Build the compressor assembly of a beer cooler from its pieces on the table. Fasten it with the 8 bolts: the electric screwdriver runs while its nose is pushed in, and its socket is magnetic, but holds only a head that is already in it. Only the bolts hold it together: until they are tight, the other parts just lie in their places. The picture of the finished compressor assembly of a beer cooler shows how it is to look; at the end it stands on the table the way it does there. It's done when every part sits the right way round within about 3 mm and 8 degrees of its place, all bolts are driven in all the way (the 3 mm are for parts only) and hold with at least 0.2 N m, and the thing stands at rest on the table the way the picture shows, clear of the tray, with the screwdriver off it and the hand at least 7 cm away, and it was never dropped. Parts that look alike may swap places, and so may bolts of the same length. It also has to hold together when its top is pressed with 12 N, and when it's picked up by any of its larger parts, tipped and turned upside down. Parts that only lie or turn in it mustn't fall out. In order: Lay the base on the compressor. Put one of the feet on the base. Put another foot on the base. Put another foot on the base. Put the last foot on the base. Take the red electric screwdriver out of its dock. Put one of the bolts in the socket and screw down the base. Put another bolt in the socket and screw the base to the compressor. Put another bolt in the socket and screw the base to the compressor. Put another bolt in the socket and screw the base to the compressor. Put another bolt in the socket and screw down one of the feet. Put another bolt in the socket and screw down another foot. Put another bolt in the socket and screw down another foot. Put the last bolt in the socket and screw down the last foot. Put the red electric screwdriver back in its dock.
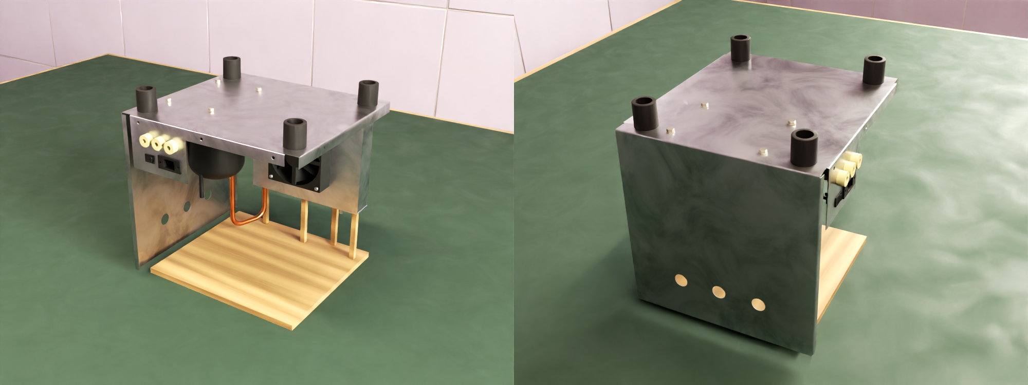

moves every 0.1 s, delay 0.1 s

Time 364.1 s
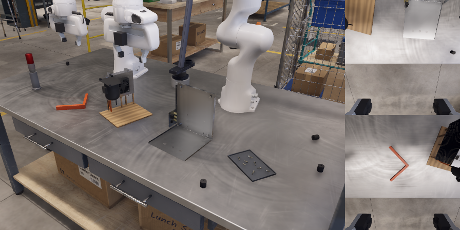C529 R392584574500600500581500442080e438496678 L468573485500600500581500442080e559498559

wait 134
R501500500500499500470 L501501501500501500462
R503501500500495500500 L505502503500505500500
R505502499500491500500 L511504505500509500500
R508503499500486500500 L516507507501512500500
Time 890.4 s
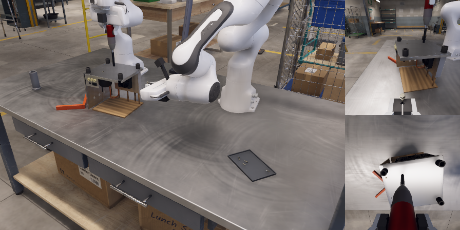C529 R433577585500600500581500442034e410500700 L476611522420516557558500581002e586512525

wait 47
R500496500
R500491500
R500483500e496502503
R500478501
R500477500
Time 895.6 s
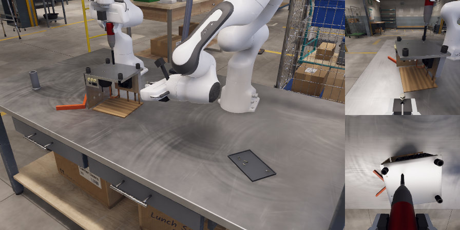C529 R433573585500600500581500442034e410501701 L476611521420516557558500581002e586512525

R499478500
R503483495
R510491487
R518497476
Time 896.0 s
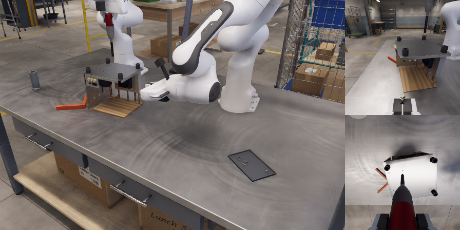C529 R434564584500600500581500442034e410501701 L476611521420516557558500581002e586512525

R524496467
R528496462e518490458
R529497460
R529498460
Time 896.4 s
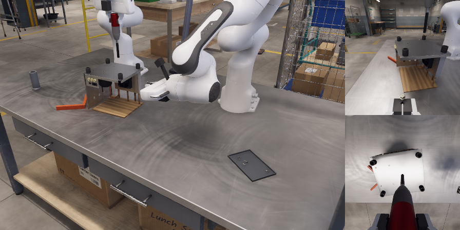C529 R443563571500600501581501442034e416497687 L476611522420516557558500581002e586511525

R530497460
R530497460
R530496459
R529496459
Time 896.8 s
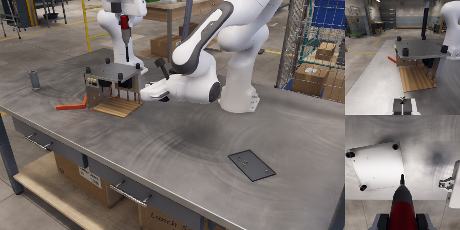C529 R456562554500600501581501442034e427496669 L476611521420516557558500581002e586511525

R529497460
R527497460
R527497459
R524499462
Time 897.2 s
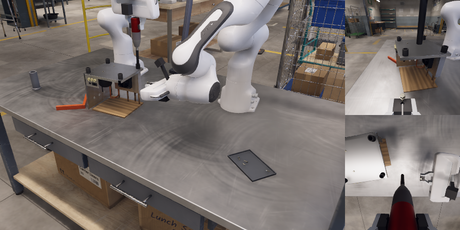C529 R468561536500600501581501442034e439500652 L476611521420516557558500581002e586511525

R521504468
R514510479
R506515491
R500512498
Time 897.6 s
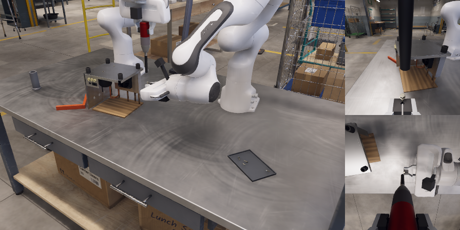C529 R477562522500600501581501442034e447508638 L476611522420516557558500581002e586511525

R499505500
hold
hold
hold
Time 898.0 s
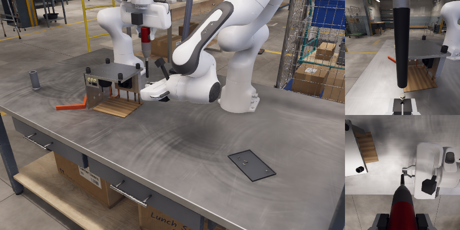C529 R477566522500600500581500442034e447508638 L476611521420516557558500581002e586512525

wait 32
R500500500500502500500
R500501500500506500500e505501500
R501503500500510500500
R501504500500513500500
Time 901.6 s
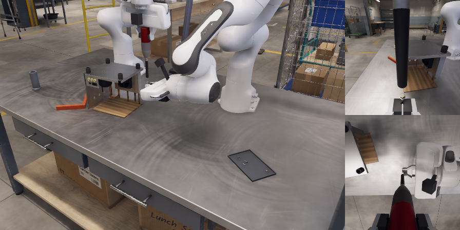C529 R477566522500600500579500438034e447508638 L476611521420516557558500581002e586512525

R500504500500515500500
R500504500500515500500
R500504500500515500500
R500504500500516500500
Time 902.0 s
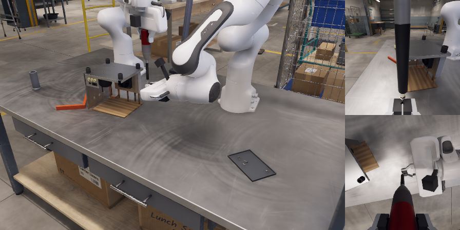C529 R477568522500600500564500423034e448508638 L476611521420516557558500581002e586512525

R500503500500516500500
R500503500500515500500
R500502500500512500500
R500501500500508500500
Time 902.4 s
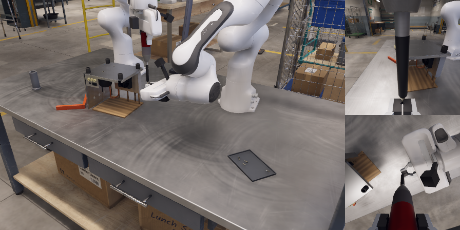C529 R477570522500600500543500410034e449508638 L476611521420516557558500581002e586512525

R500500500500491500500
R500500500500467500500
R500500501500452500500
R500500501500448500500
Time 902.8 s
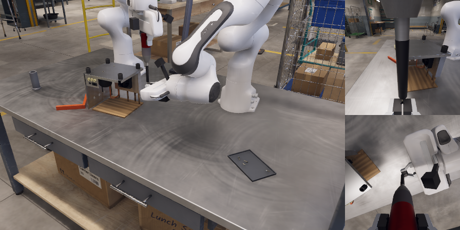C529 R477571522500600500558500418034e448508638 L476611521420516557558500581002e586512525

R500500501500448500500
R500500500501449500500
R500499500501476500500
R500500500500518500500
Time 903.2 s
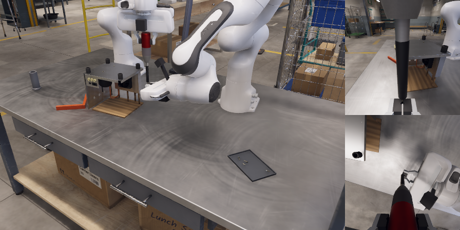C529 R477571522500600500599500484034e446508637 L476611522420516557558500581002e586512525

R500500500500546500500
R500499500500553500500e506501501
R500499500500552500500
R501499500500551500500
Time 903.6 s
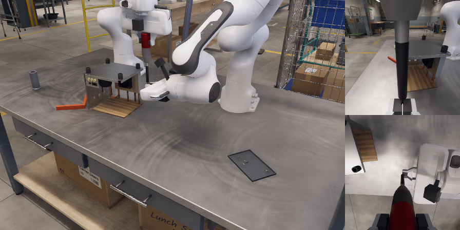C529 R477571522500600500578500438034e448508638 L476611522420516558558500581001e586512525

R500499500501538499500
hold
R501499501500502500500
hold
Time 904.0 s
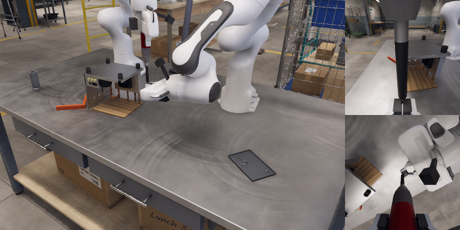C529 R477571521500600500535500406034e449508638 L476611522420516558558500581001e586512525

hold
R500499500501500499500
hold
hold
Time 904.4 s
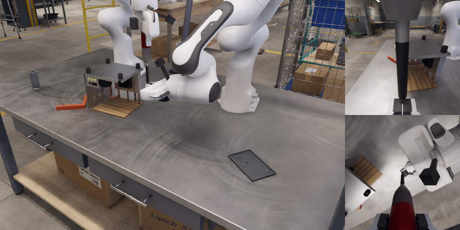C529 R477571522500600500536500407034e449508638 L476611522420516557558500581001e586511525

hold
hold
hold
hold
hold
hold
hold
hold
hold
hold
R500499500
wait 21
R500500500
hold
hold
R500500501
